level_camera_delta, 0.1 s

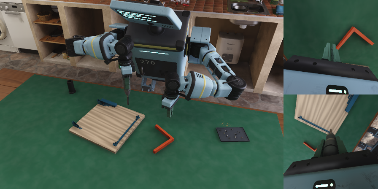R -85 642 934, 0 100 0, -20 0 98, 35. L 137 795 873, 0 100 0, -53 0 -85, 6. Base. Camera 889, -1 60 80, 100 1 0

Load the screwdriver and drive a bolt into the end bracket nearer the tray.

R521497458500483500490 L549503496500504500502 B500500500
